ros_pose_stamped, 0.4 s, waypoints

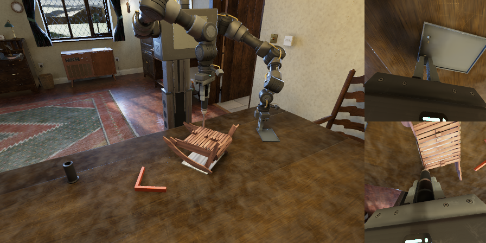R 472 -86 297, 1 0 -100, 50 -87 0, 31. L 462 320 19, 0 0 -100, 89 -46 0, 9. Base. Camera 1287 -552 657, -81 34 -47, 40 92 -2
right_pose: {position: {x: 0.4722, y: -0.0864, z: 0.2971}, orientation: {x: 0.966, y: 0.258, z: 0.006, w: 0.001}}
right_gripper: {position: 0.0306}
left_pose: {position: {x: 0.4622, y: 0.3200, z: 0.0188}, orientation: {x: -0.856, y: -0.518, z: 0.000, w: 0.001}}
left_gripper: {position: 0.0095}
base: {forward: 0.0000, left: 0.0000, turn_left: 0.000}

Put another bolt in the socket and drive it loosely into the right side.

right_pose: {position: {x: 0.4726, y: -0.0865, z: 0.2947}, orientation: {x: 0.966, y: 0.258, z: 0.005, w: -0.001}}
right_gripper: {position: 0.0000}
left_pose: {position: {x: 0.4622, y: 0.3200, z: 0.0128}, orientation: {x: -0.856, y: -0.518, z: 0.002, w: 0.001}}
left_gripper: {position: 0.0097}
base: {forward: 0.0002, left: 0.0001, turn_left: 0.001}
